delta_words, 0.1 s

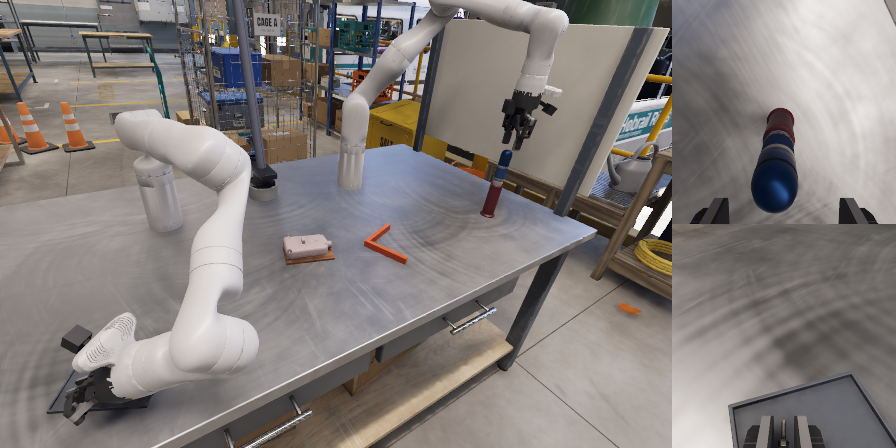R -375 527 331, -80 58 16, 20 1 98, 12. L 559 289 1027, 0 100 0, 3 0 -100, 63. Camera 554, 3 52 86, 100 -6 0

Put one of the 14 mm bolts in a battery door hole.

R left 1 down 2 away 1 tipaway 1 close 12
